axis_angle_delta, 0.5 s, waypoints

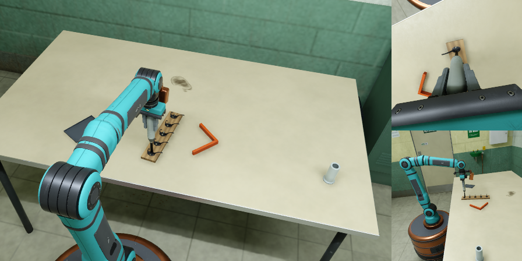R 469 170 166, 0 0 -100, -29 96 0, 30. Base. Camera -300 -555 1199, 59 39 -71, 60 -80 5

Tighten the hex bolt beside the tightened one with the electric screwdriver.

position: 0.0 0.0 0.1; rotation: -0.37 0.92 -0.11 0.3; gripper: 0.1
